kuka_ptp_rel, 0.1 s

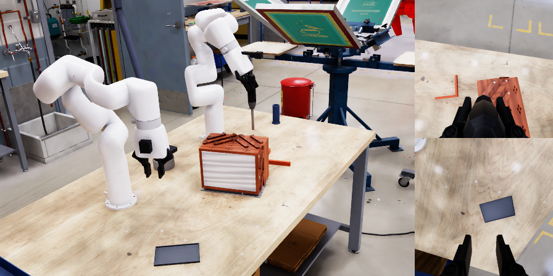R joints 34 -33 -43 128 -22 79 -112, 400 -451 290, 0 0 -100, 92 40 0, 34. L joints 35 -24 7 118 -22 68 -124, 424 100 423, 50 8 -86, 16 -99 0, 34. Camera 1299 -1315 907, -57 73 -39, 80 59 -7

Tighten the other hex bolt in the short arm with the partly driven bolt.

L: GRIP(0.0)
